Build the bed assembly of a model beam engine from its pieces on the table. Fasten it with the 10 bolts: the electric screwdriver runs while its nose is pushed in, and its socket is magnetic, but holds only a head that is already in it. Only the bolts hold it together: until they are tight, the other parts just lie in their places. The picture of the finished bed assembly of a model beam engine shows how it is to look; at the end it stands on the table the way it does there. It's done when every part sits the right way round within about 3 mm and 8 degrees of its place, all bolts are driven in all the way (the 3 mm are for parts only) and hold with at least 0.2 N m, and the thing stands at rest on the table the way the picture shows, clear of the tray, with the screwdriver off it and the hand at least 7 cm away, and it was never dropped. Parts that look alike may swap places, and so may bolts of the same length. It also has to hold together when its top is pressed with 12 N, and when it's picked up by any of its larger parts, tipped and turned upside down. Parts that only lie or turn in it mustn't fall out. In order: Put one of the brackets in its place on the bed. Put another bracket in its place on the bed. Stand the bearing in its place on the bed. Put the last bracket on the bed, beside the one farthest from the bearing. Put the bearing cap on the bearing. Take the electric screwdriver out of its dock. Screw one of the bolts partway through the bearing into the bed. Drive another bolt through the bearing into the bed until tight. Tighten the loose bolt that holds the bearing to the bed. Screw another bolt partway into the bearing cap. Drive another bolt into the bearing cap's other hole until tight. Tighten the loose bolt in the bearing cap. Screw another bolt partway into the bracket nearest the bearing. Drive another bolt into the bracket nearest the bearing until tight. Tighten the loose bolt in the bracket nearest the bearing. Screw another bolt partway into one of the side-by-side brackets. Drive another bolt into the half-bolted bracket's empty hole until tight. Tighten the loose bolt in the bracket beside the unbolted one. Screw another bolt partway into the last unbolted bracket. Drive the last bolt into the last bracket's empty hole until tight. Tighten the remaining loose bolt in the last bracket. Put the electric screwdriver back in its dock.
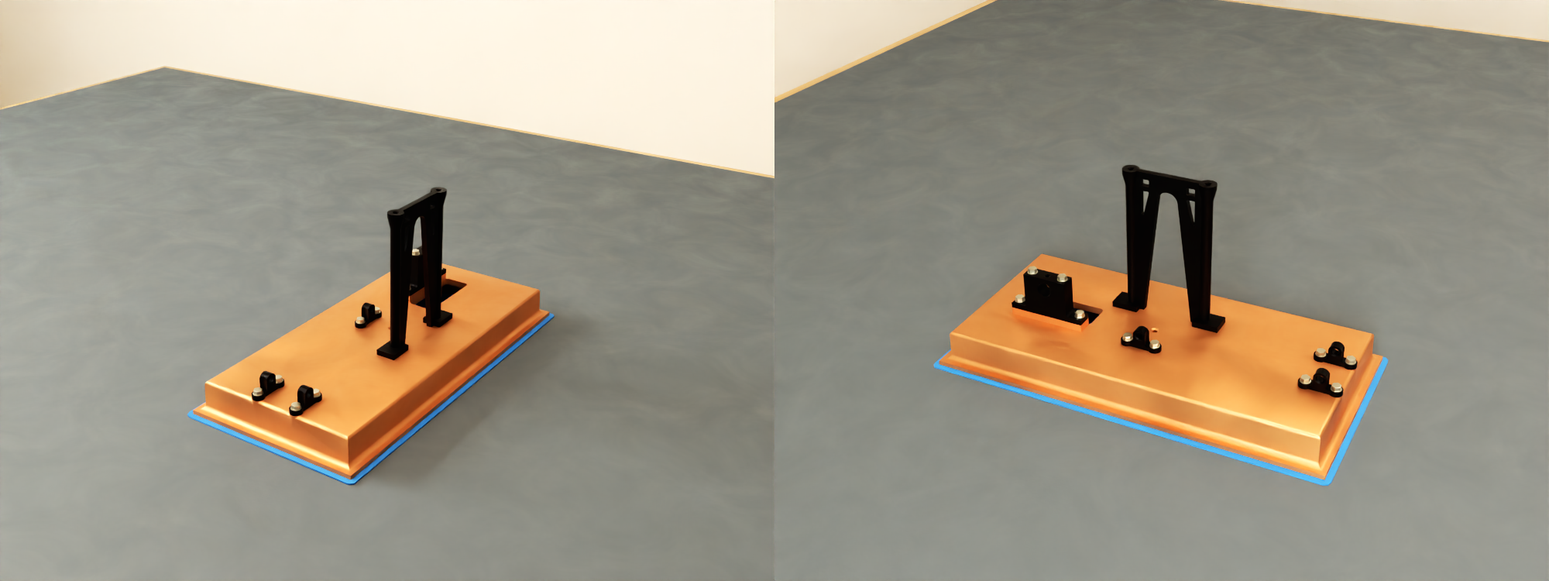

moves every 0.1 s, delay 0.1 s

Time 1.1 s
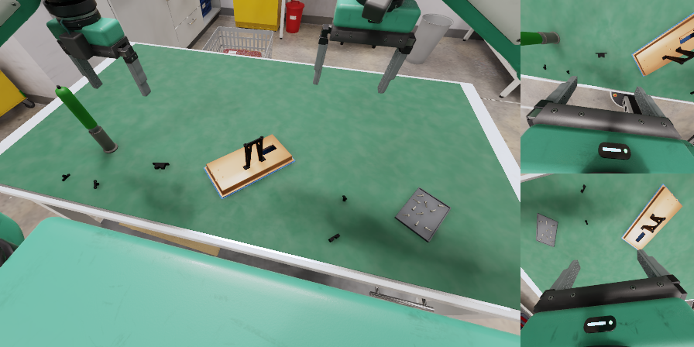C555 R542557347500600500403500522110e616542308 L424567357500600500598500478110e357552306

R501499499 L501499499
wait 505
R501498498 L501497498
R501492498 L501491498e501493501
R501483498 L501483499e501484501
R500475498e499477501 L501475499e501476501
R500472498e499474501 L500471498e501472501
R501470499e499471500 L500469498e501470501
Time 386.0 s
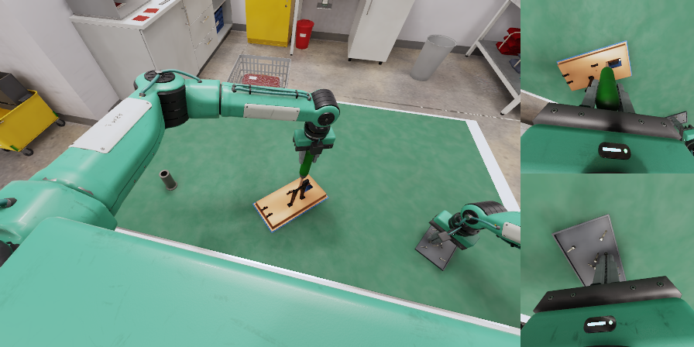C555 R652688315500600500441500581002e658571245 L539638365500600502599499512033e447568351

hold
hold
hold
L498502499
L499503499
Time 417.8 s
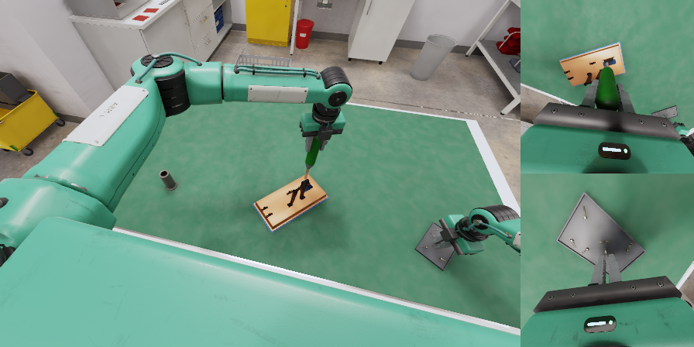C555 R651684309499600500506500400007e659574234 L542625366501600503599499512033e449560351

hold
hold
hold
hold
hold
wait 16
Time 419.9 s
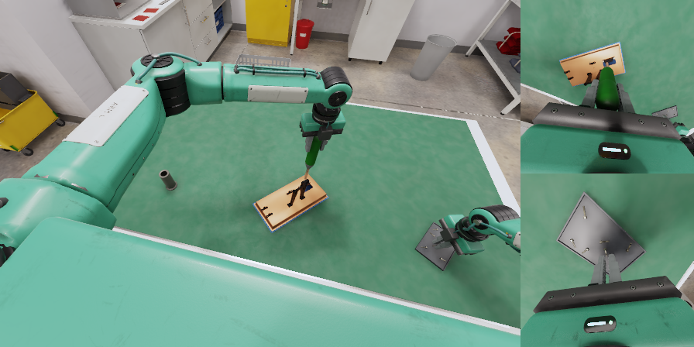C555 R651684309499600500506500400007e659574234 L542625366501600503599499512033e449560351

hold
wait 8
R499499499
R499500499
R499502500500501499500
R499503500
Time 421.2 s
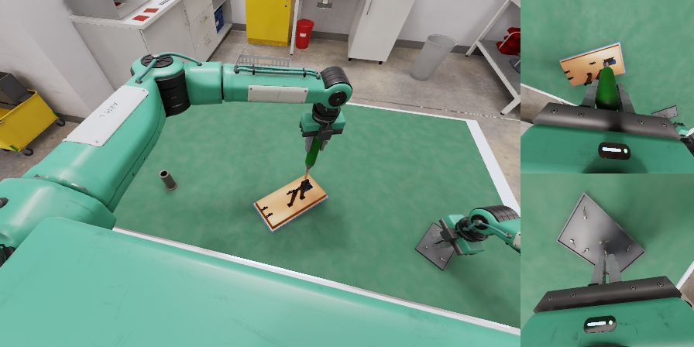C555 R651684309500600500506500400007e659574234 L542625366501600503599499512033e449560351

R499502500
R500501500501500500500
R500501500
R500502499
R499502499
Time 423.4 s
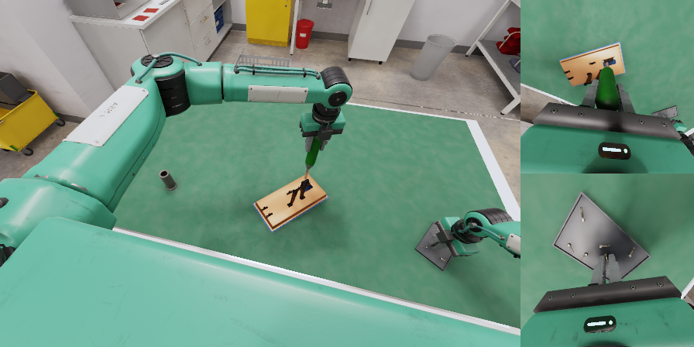C555 R652688310500600501505501400007e658576235 L542625366501600503599499512033e449560351

hold
hold
R499499499
R499499499500500500493
hold
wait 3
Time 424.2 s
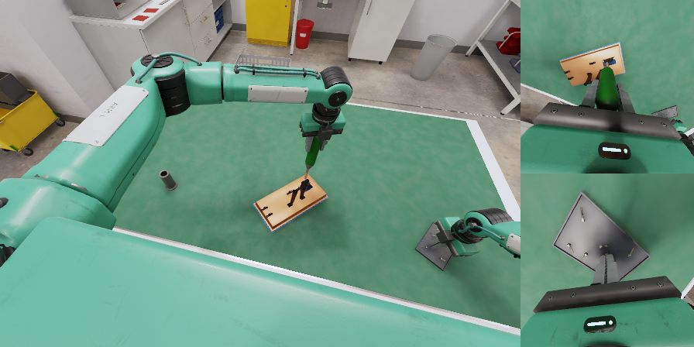C555 R652688310500600500505500400002e658576235 L542625366501600503599499512033e449560351

hold
hold
hold
hold
hold
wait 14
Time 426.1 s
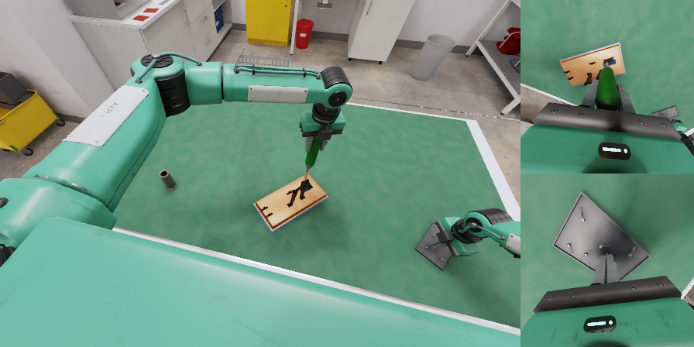C555 R652688310500600500505500400002e658576235 L542625366501600503599499512033e449560351

hold
hold
hold
hold
hold
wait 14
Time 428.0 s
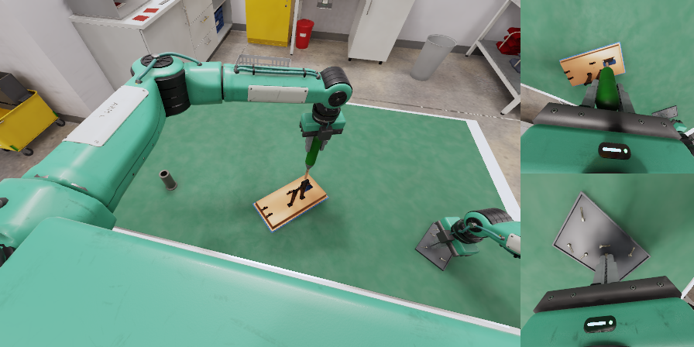C555 R652688310500600500505500400002e658576235 L542625366501600503599499512033e449560351

hold
hold
hold
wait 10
L498499499
L496499499
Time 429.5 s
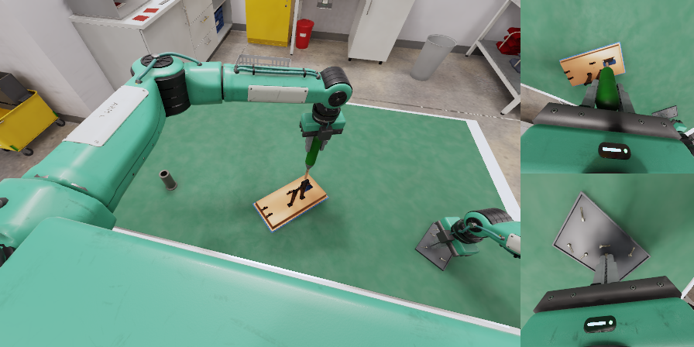C555 R652688310500600500505500400002e658576235 L542625366501600503599499512033e449560351

L496500499
L497501499
L498502499499500500500
L498501499
L498501499
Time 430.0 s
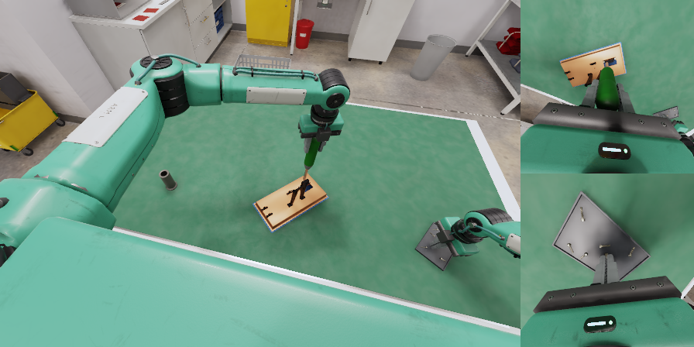C555 R652688310500600500505500400002e658576235 L541627366501600502599499512033e448562351

L498501499
L499500499
L499499500
L499499500
L498499499
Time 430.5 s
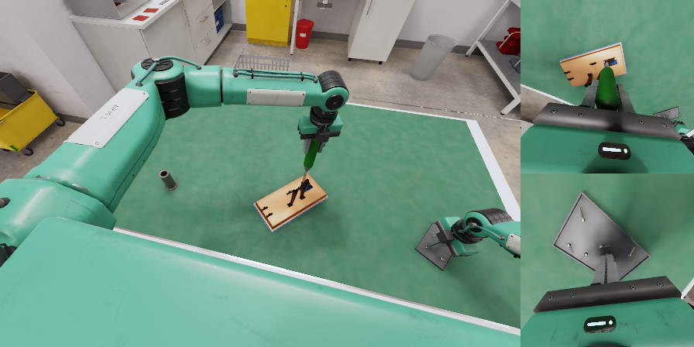C555 R652688310500600500505500400002e658576235 L541628366501600502599499512033e448562351

L499499498
L499499498
L499499498
L499499498
L499499499
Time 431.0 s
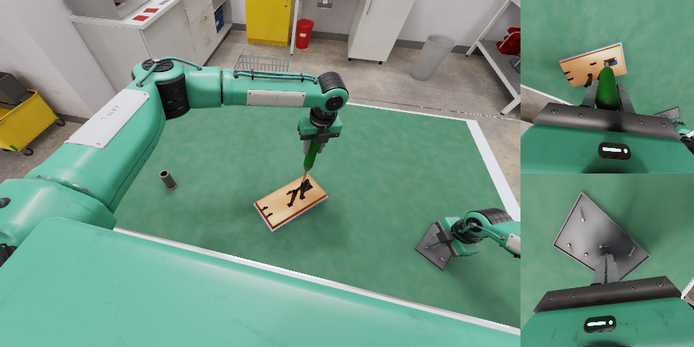C555 R652688310500600500505500400002e658576235 L541628366501600502599499512033e448563351

L499499499
L499499499
L499499499
L499499499
L498500499
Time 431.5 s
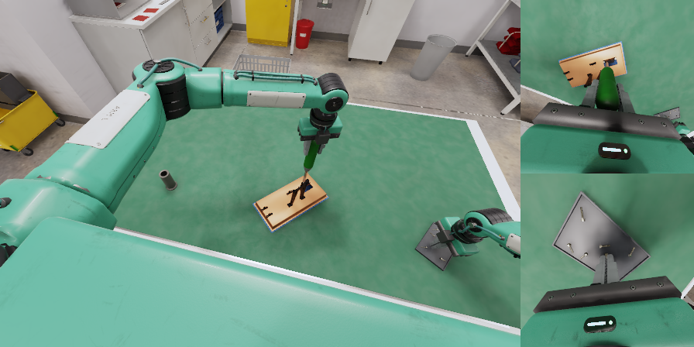C555 R652688310500600500505500400002e658576235 L541629366501600502599499512033e449563351

hold
L498499499
L499499499
L499500499
hold
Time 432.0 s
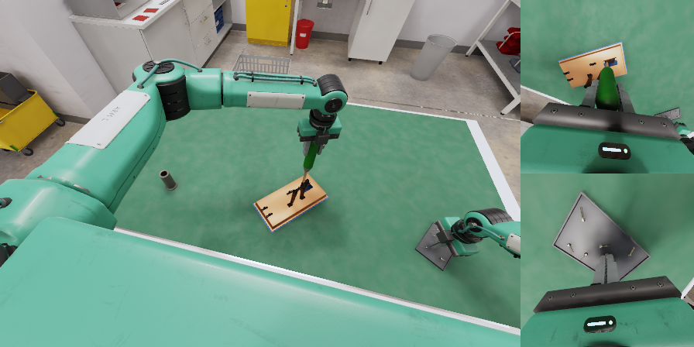C555 R652688310500600500505500400002e658576235 L541630366501600502599499512033e449564351

L499499499
L500499499
hold
L499498499
hold
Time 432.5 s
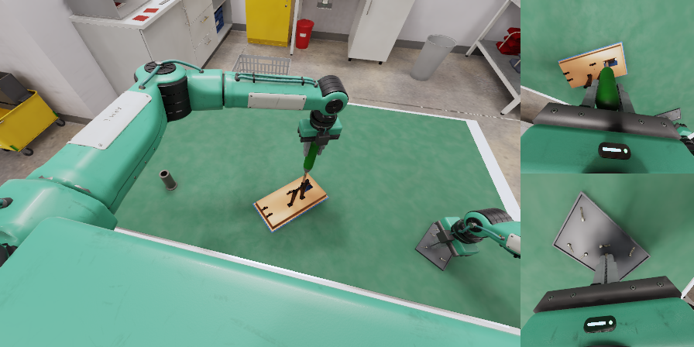C555 R652688310500600500505500400002e658576235 L541630366500600502599500512033e449564351

hold
hold
hold
hold
hold
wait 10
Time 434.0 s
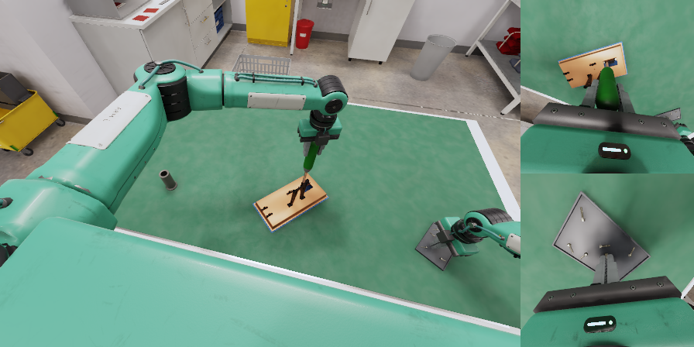C555 R652688310500600500505500400002e658576235 L541630366500600502599499512033e449564351

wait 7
L499499499
L499500499
L499501499
L499502499
L499503499
hold
L499502499
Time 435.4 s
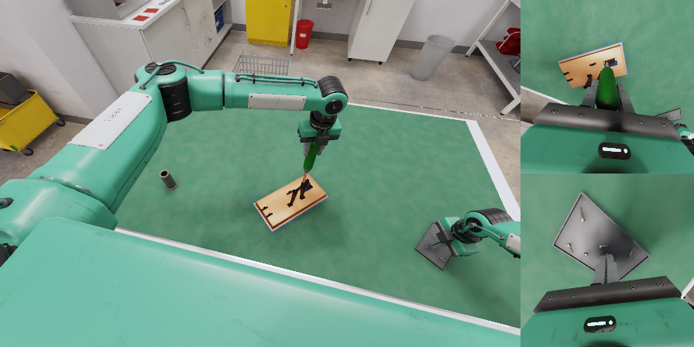C555 R652688310500600500505500400002e658576236 L541631366500600502599500512033e449564351

hold
hold
hold
hold
L499502499
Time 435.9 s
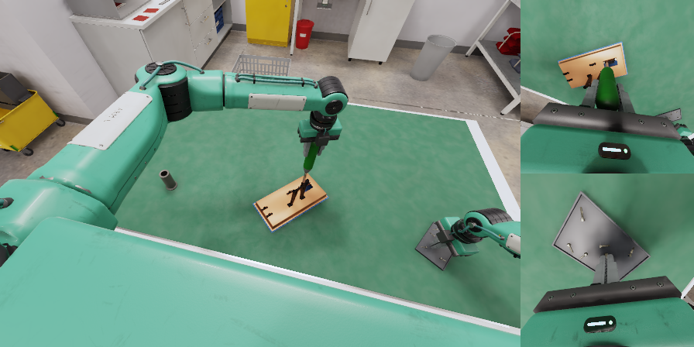C555 R652688310500600500505500400002e658576236 L541631366500600502599500512033e449564351

hold
L498502499
L498502499
hold
L498502499
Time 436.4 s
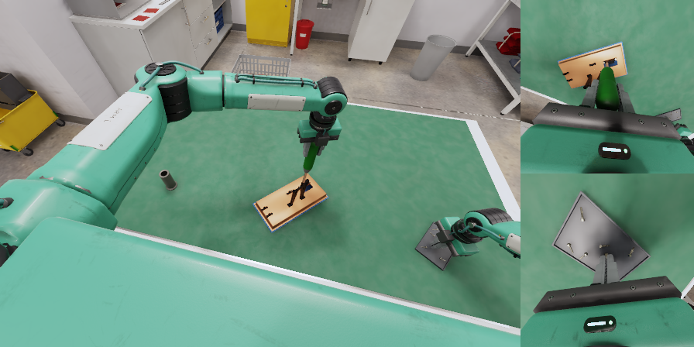C555 R652688310500600500505500400002e658576236 L541631366500600502599499512033e449564351

hold
L498502499
hold
L499502499
hold
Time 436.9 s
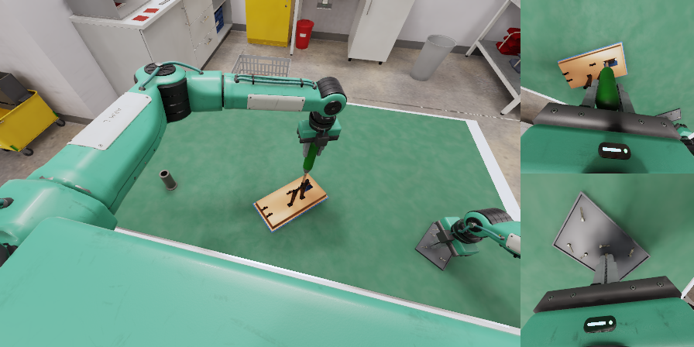C555 R652688310500600500505500400002e658576236 L541631366501600502599499512033e449564351

hold
L499501499
L499499499
L498498499
hold
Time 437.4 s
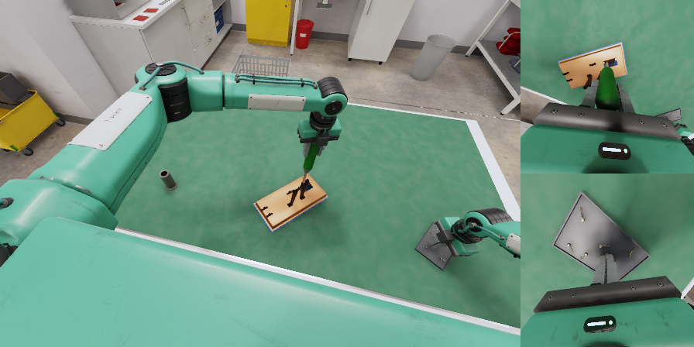C555 R652688310500600500505500400002e658576236 L541631366500600502599499512033e449564351

hold
hold
hold
hold
hold
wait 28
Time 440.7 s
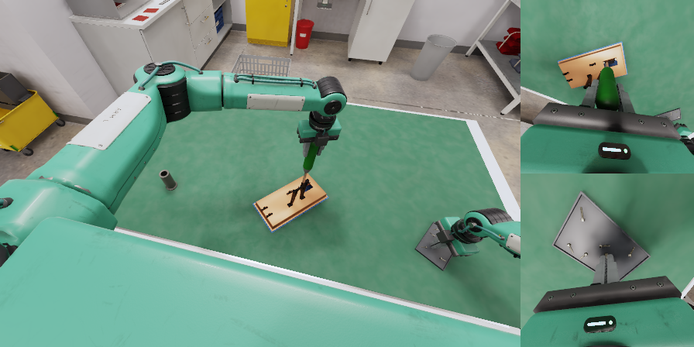C555 R652688310500600500505500400002e658576236 L541631366501600502599499512033e449564351

hold
hold
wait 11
L499499499
R498490499 L499497499
R496477499500499500500 L499495498
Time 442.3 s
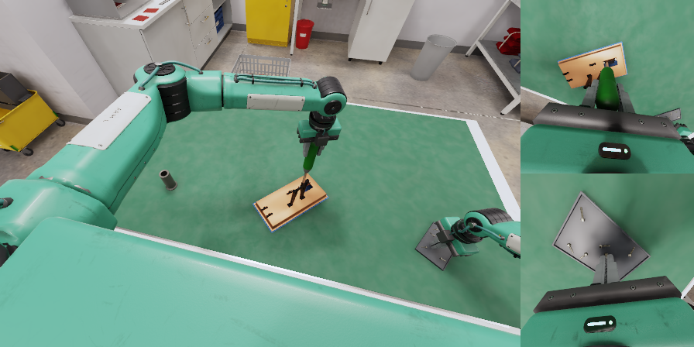C555 R651687310500600500505500400002e658575235 L541631366501600502599499512033e449564351

R482471502501491501500 L499492498
R463473505503481503500 L499489499
R451478507504473504500 L499488499
R448483509505469505500 L499489499
R450488509505468505500 L499487499
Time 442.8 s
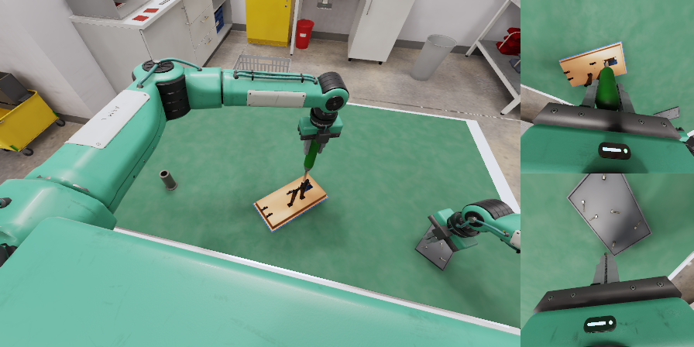C555 R634675313494600505539507408002e660572233 L541627366501600502599499512033e449563351

R453491509506468504500 L499484500
R457491508507468504500e498502511 L497481500500501499500
R458491507508468504500 L494481499498502497500
R460490506509468504500 L488480499495504494500
R461490506510468503500 L482480500492505491500
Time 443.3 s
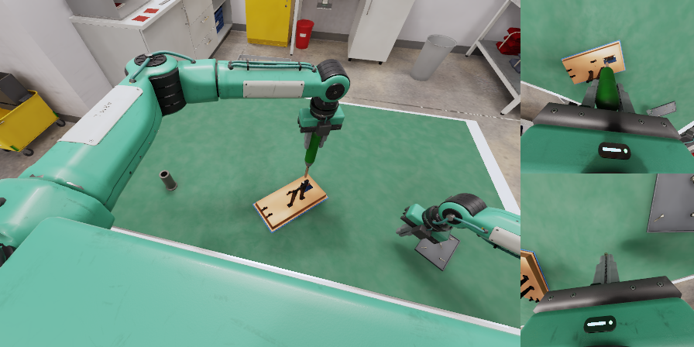C555 R612672317483598511582520446002e658574237 L539620366505600498599495509033e444560352

R461489507510468503500 L480481500491506488500
R461490506511469503500 L479487498491507487500
R461491506511469503500 L478490495492508486500
R462492505512469502500e497504514 L477491493493508485500
R462492506513470502500 L477493490494507484500e458515491
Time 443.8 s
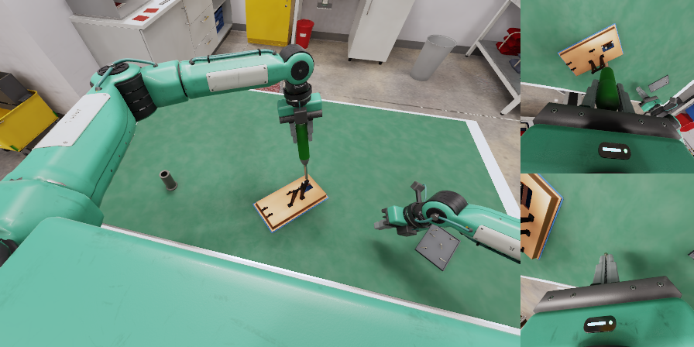C555 R592667320470594516596529503002e658576242 L529613365527595482596473498033e424566350

R461491506514470502500 L476497488495507483500
R460491506515470502500 L477500485496506483500
R459491506516471502500 L478501483498505484500
R456491507517471502500 L479502481499505485500
R453490508517471501500e491509524 L479503480500505485500
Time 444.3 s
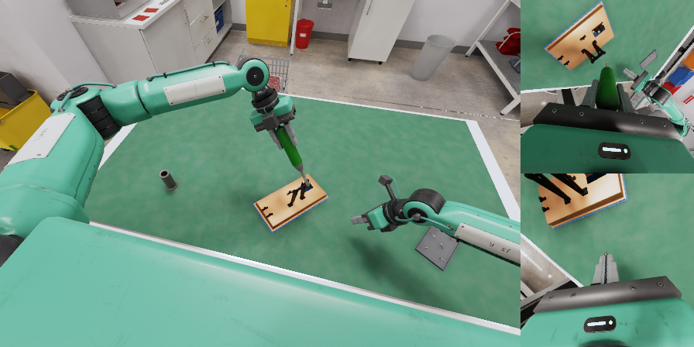C555 R572663324457588522578524558002e655580249 L518613357550582473584446491033e402575341

R449488508517472500500 L482504479501504487500
R446486508518474500500 L485505480501503490500
R449485509516478501500e486510529 L489504481501502492500
R456483510513483501500 L492503483501501493500
R467483509508490501500 L494503485502501495500
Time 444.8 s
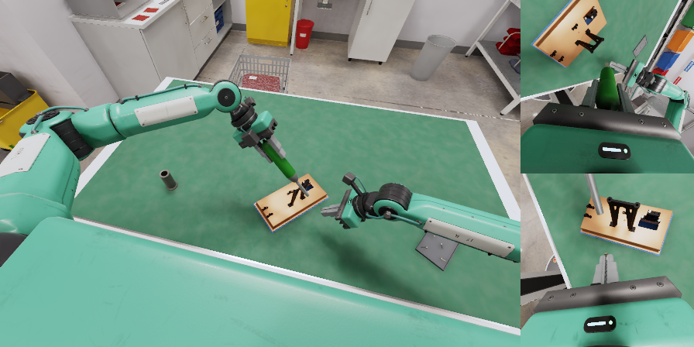C555 R547656328446581525545502589002e649584263 L512616348563573473572432485033e389582332

R479484507 L495503487501501497500
R491489504501499500500 L497502492501501498500
R497495501
R500497499
L500498499499500499500
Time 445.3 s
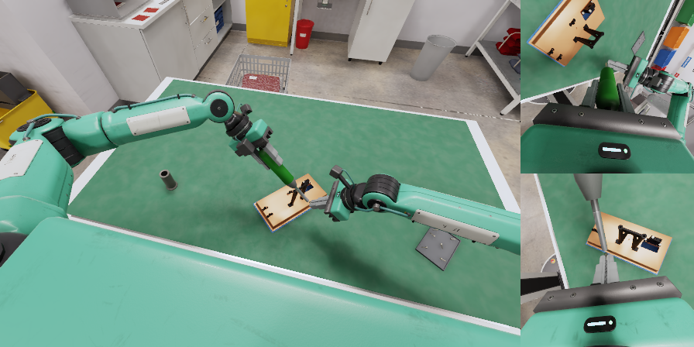C555 R541651331445580525542500591002e647585267 L510618344565571473570430483033e386583330

R500500499
hold
R499499498
hold
hold
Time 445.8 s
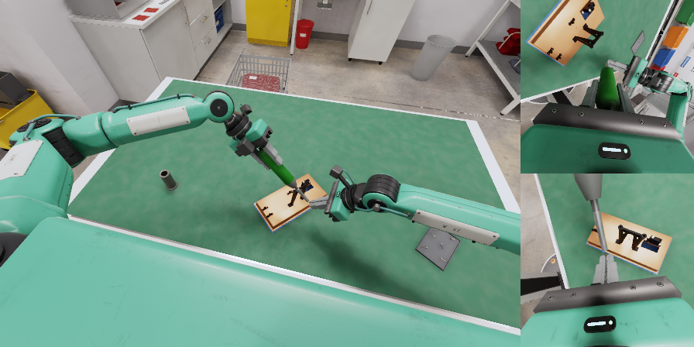C555 R541651330445580525542500591002e647585267 L510618344565571472570430484033e386583330

R500499499
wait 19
R499499500
R498498501
R497497501
R497497500
R498497500
